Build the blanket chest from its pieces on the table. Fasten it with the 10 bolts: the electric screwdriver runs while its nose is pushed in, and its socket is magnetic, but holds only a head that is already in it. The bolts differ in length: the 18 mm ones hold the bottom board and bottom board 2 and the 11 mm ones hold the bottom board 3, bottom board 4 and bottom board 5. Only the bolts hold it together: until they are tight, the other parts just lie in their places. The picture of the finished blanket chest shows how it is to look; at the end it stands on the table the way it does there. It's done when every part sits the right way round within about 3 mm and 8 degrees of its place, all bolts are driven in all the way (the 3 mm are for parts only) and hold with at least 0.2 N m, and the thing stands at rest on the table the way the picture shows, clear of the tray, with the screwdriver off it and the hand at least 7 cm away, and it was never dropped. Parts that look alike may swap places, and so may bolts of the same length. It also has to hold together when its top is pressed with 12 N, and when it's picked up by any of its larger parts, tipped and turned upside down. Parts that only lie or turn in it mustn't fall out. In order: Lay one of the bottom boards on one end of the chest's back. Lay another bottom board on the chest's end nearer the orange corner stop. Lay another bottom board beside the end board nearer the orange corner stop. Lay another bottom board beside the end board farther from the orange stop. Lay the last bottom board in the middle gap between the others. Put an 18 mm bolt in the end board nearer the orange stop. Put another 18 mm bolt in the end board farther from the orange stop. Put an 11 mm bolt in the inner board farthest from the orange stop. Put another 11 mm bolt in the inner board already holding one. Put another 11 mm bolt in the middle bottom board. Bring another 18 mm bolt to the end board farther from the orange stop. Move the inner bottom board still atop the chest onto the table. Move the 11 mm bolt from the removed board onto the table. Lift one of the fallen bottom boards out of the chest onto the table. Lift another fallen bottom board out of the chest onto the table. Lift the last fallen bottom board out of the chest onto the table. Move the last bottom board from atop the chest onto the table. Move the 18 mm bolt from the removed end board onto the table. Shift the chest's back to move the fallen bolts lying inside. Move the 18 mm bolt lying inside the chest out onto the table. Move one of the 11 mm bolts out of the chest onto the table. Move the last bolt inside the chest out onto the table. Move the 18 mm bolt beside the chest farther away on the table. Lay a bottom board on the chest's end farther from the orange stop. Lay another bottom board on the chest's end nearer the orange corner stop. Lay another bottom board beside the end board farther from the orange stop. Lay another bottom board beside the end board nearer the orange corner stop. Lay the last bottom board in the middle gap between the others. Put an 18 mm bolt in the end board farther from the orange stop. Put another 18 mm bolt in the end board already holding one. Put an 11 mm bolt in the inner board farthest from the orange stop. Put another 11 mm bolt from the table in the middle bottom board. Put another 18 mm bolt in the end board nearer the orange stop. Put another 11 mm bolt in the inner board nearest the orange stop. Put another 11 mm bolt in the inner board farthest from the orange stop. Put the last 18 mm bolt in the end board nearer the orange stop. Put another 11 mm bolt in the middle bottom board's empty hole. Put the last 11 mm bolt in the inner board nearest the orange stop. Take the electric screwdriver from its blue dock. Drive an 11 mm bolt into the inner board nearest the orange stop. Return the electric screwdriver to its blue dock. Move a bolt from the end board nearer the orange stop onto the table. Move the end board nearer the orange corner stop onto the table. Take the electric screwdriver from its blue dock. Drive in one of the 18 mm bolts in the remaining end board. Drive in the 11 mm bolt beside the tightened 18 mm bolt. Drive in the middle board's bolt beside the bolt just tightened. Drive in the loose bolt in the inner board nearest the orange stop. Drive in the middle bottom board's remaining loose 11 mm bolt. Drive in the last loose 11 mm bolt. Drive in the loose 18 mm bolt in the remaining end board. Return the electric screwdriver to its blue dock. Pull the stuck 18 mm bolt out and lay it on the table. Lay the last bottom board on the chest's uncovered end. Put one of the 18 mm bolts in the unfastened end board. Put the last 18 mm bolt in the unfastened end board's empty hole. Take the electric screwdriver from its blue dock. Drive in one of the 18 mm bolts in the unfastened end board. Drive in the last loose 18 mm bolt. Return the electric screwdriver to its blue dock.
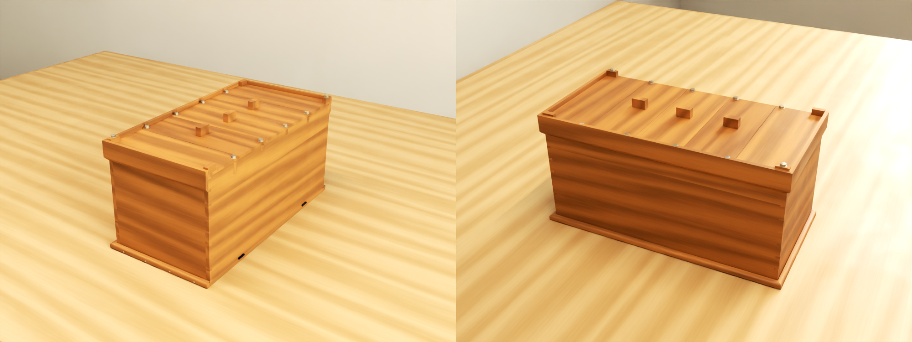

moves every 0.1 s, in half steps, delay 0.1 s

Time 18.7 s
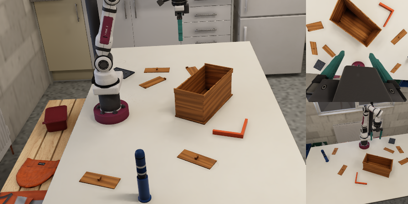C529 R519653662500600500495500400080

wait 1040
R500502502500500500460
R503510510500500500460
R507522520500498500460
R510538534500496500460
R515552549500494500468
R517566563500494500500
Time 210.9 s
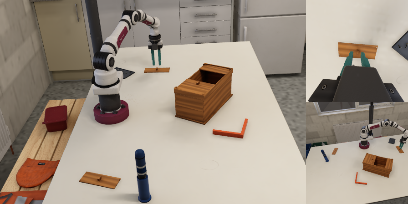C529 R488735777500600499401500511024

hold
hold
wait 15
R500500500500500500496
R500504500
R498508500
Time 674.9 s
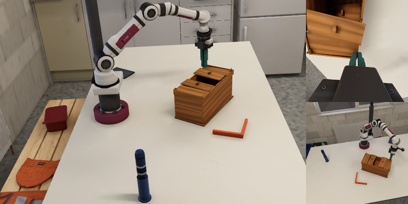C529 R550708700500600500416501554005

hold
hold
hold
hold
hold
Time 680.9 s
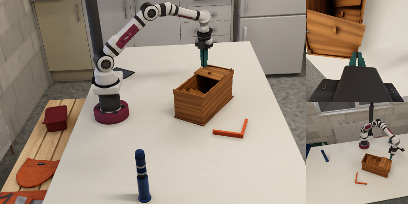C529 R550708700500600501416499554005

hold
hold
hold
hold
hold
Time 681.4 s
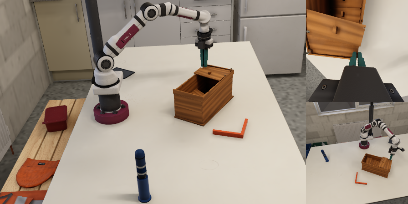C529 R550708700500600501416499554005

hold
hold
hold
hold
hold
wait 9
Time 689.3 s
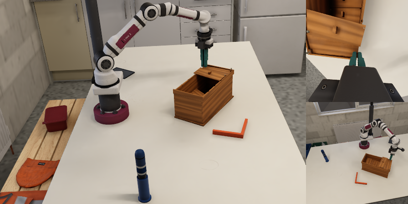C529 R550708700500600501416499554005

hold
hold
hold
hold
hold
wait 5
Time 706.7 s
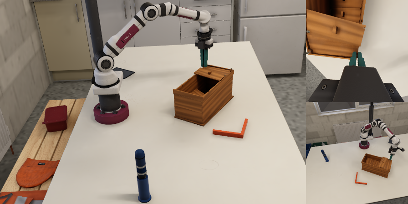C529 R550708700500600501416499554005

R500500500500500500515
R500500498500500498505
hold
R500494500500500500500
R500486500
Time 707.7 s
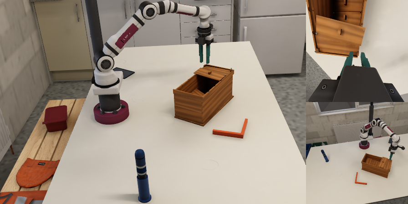C529 R551701698500600500416500555024

R509490443500510500500
R511494437500510500500
R511496437498512500500
R511496441498510500500
R509496451498508500500
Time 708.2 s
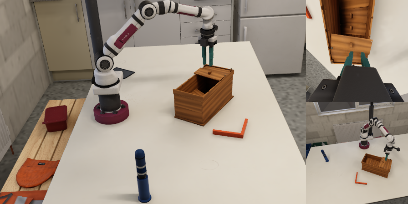C529 R553699683500600500422500562024

R506498466500506500500
R503498482500504500500
R502500492
R500500498
hold
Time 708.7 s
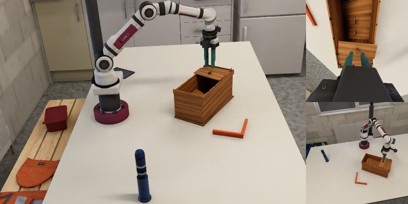C529 R554698676500600500424500565024

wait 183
R500500500500500500496
R498504500
R498510502
R500516502
R500522502
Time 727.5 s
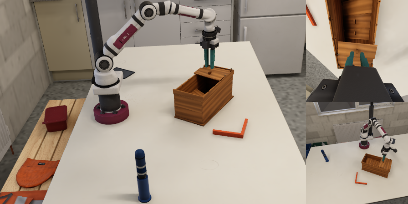C529 R554699677500600500424500565020

R500522500
R500522500
R502518500500500500503
R502516500
R502510502
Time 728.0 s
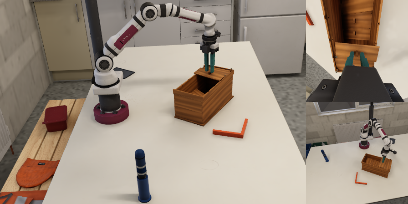C529 R554705677500600500424500565020

R500506502500500500495
R500502500
hold
hold
R500500500500500500482
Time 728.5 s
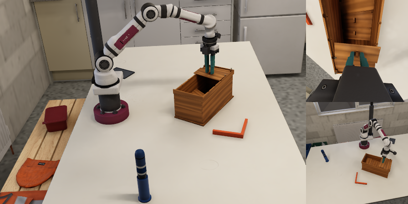C529 R554706677500600500424500565018

hold
hold
hold
hold
hold
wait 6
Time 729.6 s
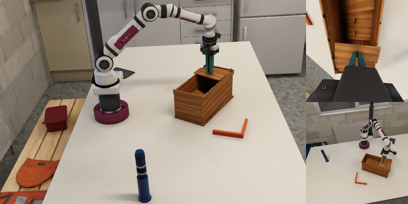C529 R554706677500600500424500565007

hold
hold
hold
hold
hold
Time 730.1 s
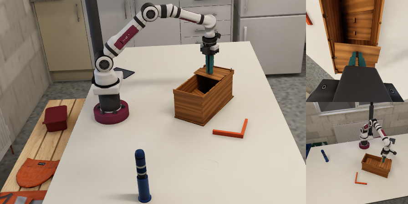C529 R554706677500600500424500565007

hold
hold
hold
hold
hold
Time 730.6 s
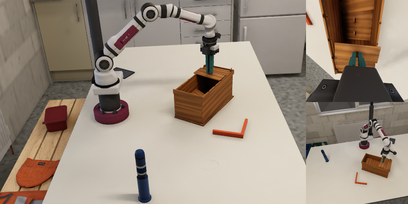C529 R554706677500600500424500565007

hold
hold
hold
hold
hold
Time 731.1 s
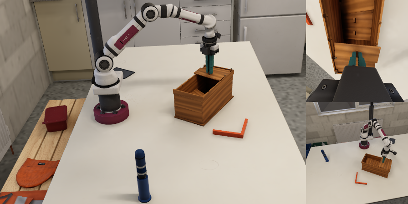C529 R554706677500600500424500565007

hold
hold
hold
hold
hold
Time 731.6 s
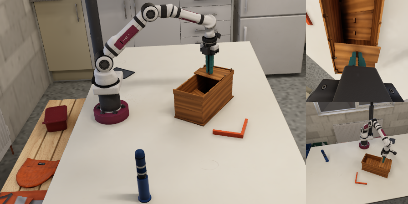C529 R554706677500600500424500565007

hold
hold
hold
hold
hold
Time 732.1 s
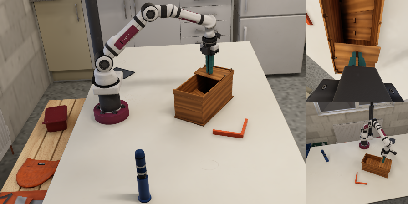C529 R554706677500600500424500565007

hold
hold
hold
hold
hold
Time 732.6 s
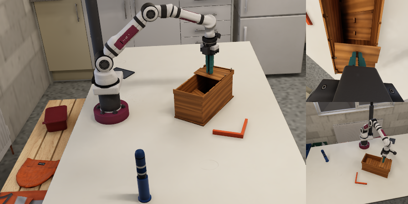C529 R554706677500600500424500565007

hold
hold
hold
hold
hold
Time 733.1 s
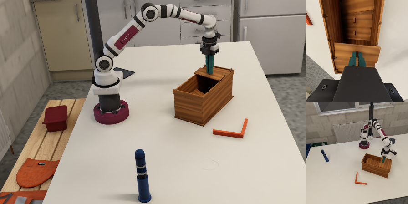C529 R554706677500600500424500565007

R500498500
R500496500
R498490500
R498484500
R498474500
R496462500500496500500
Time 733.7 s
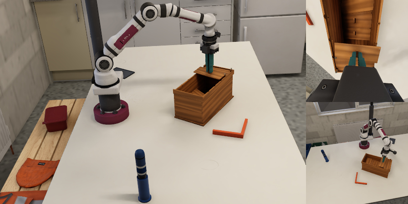C529 R554704677500600500424500565007

R490450505498488500500
R481436511498480500500
R467430520498470500500
R451434527498460500500
R438450535496454502500
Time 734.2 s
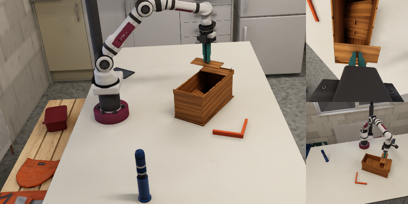C529 R550690679501600499416502554007

R428474544496450502500
R423502548496448502500
R418526547496450502500
R420546544496456502500
R428564544496460502500
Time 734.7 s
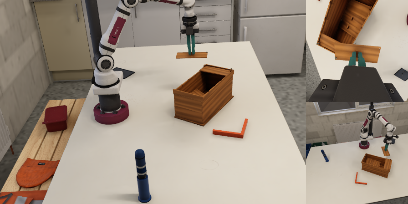C529 R532686690503600496401504513007

R438578539498462502500
R444584535498464502500
R448588531498468502500
R453594529498470502500
R461598524500472500500
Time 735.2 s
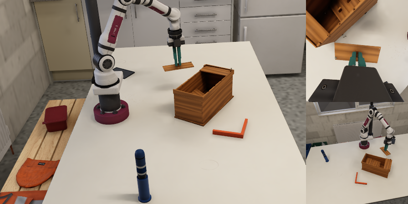C529 R515706700504600493402503480007

R469602520500474500500
R477598515500476500500
R483584513500478500500
R488566509500484500500
R492544506500490500500
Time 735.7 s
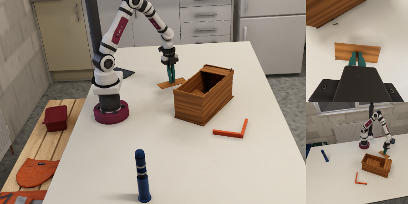C529 R507733704505600493410501456007

R496526502
hold
R500502500
hold
hold
hold
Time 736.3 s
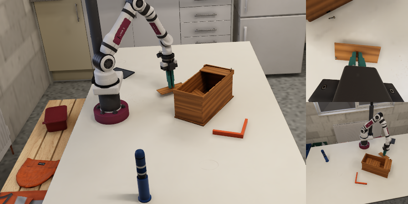C529 R507737705505600493411502454007

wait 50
R502504500
R504508500
R504512500
R504514500
R504514502
R504512502
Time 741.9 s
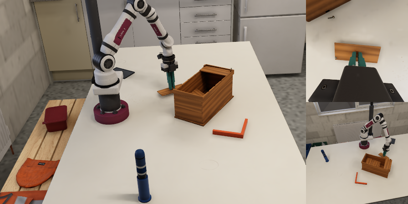C529 R507740705505600493411501454007

R502510502
R502508500
R500506502
R500504502
R500504500
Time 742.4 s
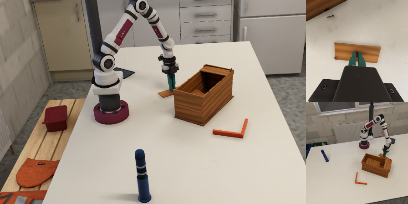C529 R508742705505600493411501454007

R502504500500500500509
hold
R500500500500500498517
hold
hold
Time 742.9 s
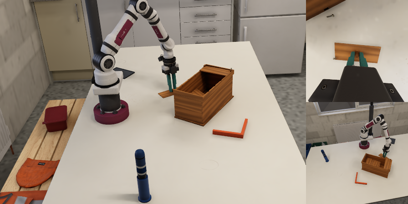C529 R508743705506600493411502454022

hold
hold
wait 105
R500492500
R502484500
R504478506498494500500
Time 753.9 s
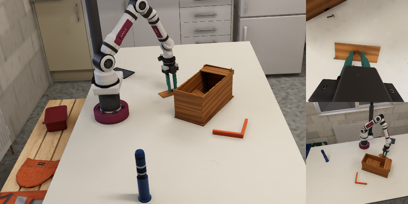C529 R508742705506600493411502454024

R509476512496488502496
R517482519492478502500
R527490527486470503500
R534498538482460505500
R539502546480454507500
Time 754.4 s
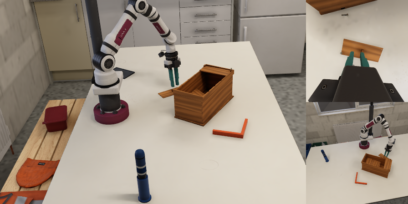C529 R513737711506599485424494436020

R536506542482456507500
R532506534484462505500
R523504525488472503500
R515502517492482502500
R507502510498490500500
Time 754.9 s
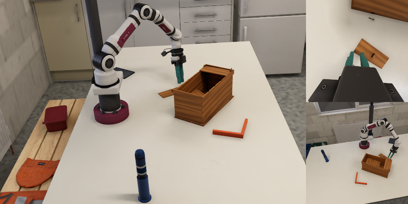C529 R520738719507596474446482418020

R502502504
hold
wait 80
R500500500500500500493
R502502500
R504504500
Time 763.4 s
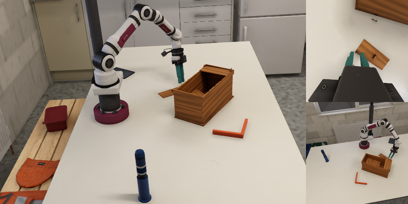C529 R521739720508596474448482417020

R504506498502500500500
R504508496502500498500
R502510496502500498500
R502512498
R500512498
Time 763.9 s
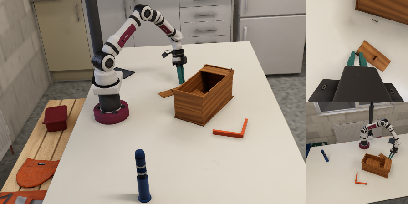C529 R521741719509596475448483416013

R500510500
R500508500
R500504500
hold
hold
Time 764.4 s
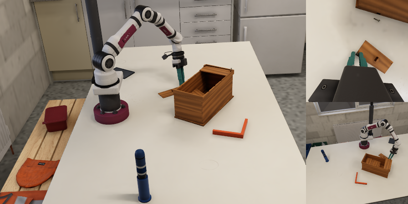C529 R521743719509596475448483416013

R500500500502500500487
hold
hold
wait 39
R500498500
R500496500
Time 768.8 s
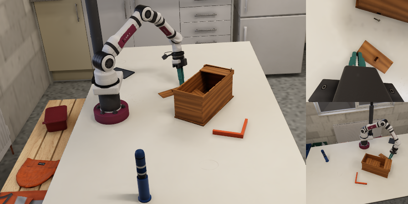C529 R521743719509597476448484416006

R500492502
R500488504502502500500
R503482510508504500500
R503474522518508501500
R500472536528514504500
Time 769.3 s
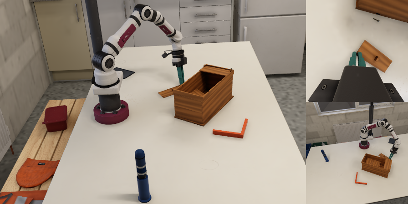C529 R522740720509597478447486417006

R497478550540518508500
R495486562549520511500
R496492574553524515500
R494498582553524519500
R493506589551524523500
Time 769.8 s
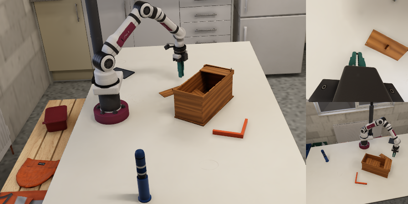C529 R521735734500599512434509426006

R495510592552522527500
R497514590550522531500
R497514584548520533500
R494514578546518536500
R496510570544516538500
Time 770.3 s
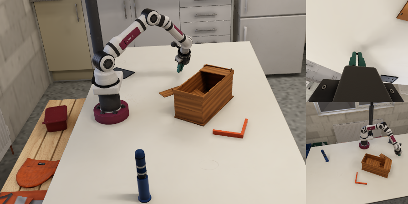C529 R520738756483583553417517447006

R497506560540514540500
R497504548534512536500
R498506534528508529500
R499510522519506519500
R499516512509502512500
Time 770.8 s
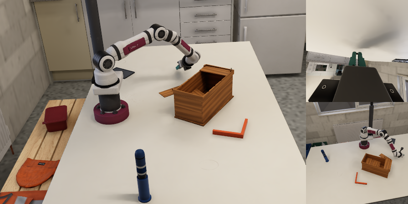C529 R519739770468555577409503459006

R500516506
R500512500
hold
hold
hold
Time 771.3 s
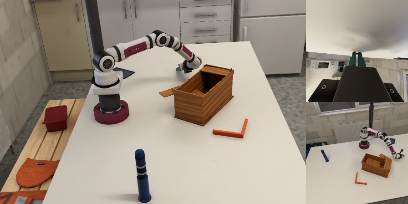C529 R519742772466550579408500460006

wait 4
R500502500502502500509
hold
R500500500500500500514
R500498500498498500508
R500500500
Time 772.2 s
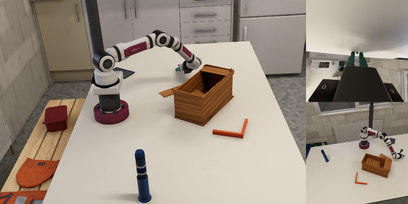C529 R519742772466550580408500461020

R500500500500500500500
R500500500
hold
hold
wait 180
R498494500
